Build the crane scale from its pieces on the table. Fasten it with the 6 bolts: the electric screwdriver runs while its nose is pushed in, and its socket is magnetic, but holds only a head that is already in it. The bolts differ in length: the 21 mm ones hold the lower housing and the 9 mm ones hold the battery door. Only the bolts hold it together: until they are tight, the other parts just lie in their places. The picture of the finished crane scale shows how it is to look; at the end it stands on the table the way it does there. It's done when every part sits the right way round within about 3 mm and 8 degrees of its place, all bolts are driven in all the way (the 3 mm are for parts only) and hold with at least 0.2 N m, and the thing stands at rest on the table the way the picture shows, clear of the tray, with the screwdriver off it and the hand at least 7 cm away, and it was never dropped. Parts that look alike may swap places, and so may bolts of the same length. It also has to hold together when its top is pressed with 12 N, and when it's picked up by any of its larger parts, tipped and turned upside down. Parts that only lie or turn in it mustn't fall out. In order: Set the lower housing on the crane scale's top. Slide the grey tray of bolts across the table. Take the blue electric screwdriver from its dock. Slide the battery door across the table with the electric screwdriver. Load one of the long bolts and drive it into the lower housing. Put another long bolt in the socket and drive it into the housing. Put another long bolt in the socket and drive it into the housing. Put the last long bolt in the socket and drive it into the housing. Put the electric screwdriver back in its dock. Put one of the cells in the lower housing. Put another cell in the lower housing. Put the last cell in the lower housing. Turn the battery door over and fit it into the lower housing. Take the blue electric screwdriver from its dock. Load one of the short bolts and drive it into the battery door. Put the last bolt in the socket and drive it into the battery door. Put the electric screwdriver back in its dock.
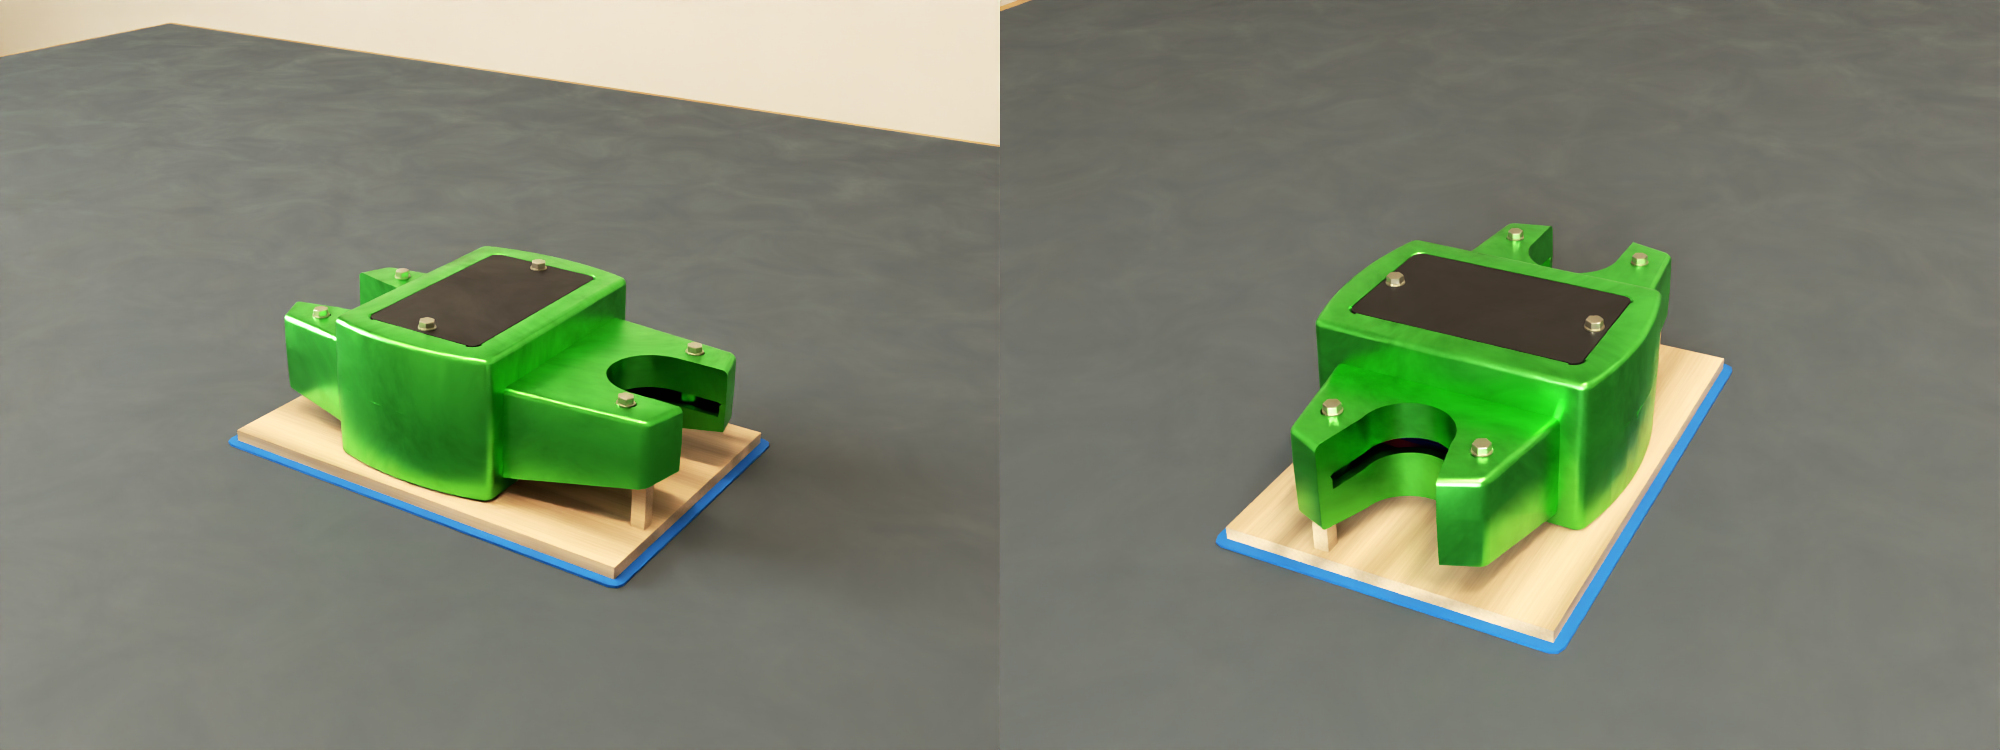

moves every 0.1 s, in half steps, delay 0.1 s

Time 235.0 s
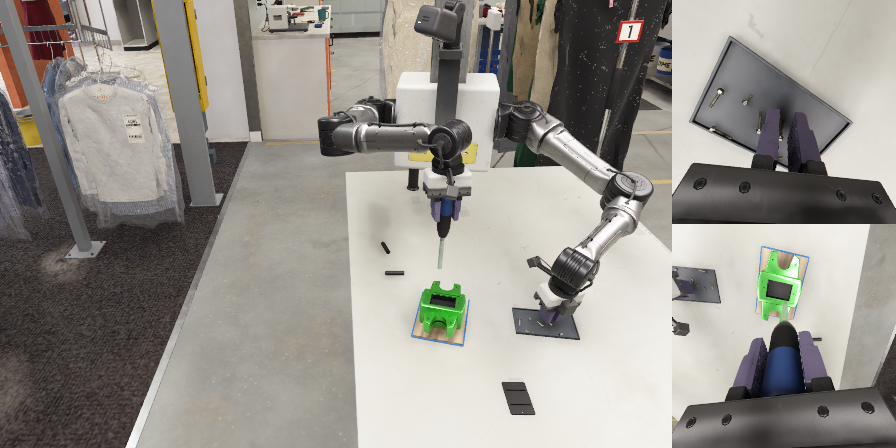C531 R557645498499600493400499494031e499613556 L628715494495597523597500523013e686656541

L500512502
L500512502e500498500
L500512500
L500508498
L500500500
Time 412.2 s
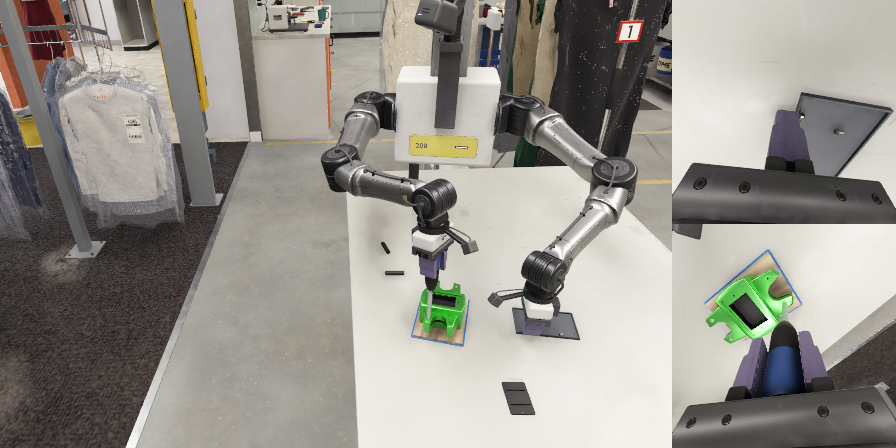C531 R551673485505600494434499425031e502636554 L612715480501600499519501598000e669641531

hold
hold
R498510500
hold
hold
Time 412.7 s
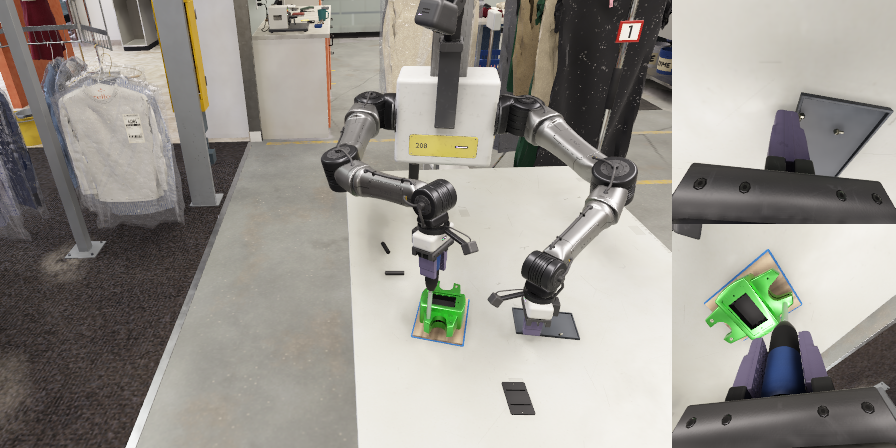C531 R551673485505600495434499425031e502636554 L612715480501600499519501598000e669641531

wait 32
L500502502
L500508502
L500512502
L500512500
L500512500
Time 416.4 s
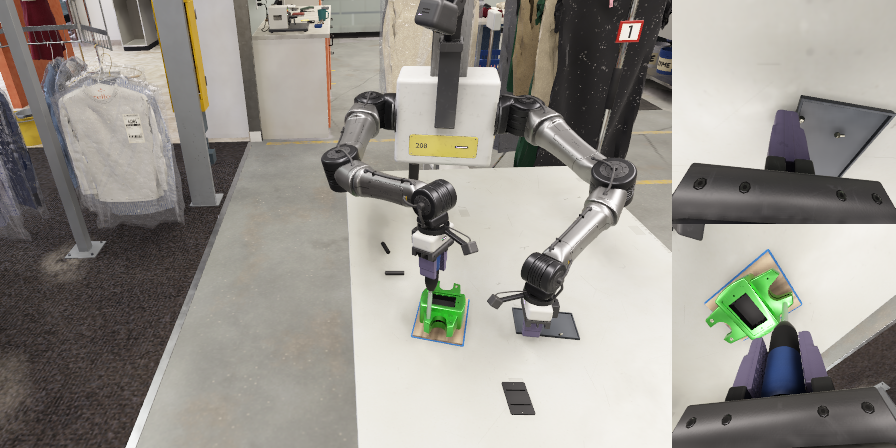C531 R551673485505600495434499425031e502636554 L612717480501600499519501598000e669642531

L500512500
L500510502
hold
hold
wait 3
L504502504
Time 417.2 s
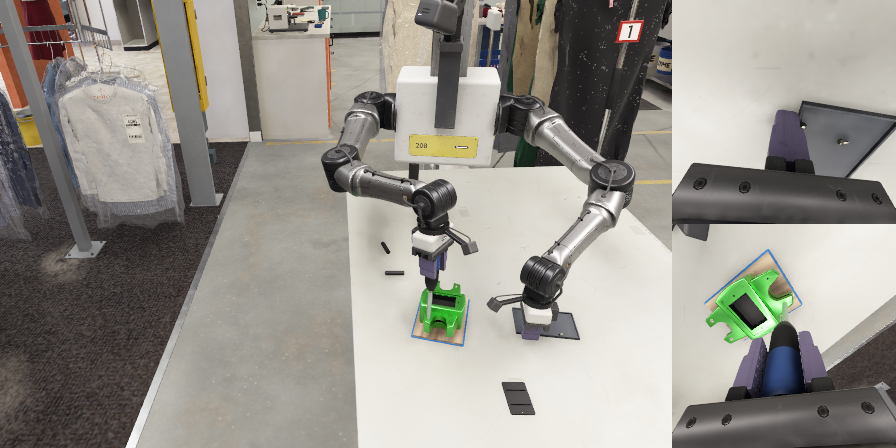C531 R551673485505600495434499425031e502636554 L612719480501600499519501598000e668643532

L510502508
L516502510
L520504514
L522504518
L524506520
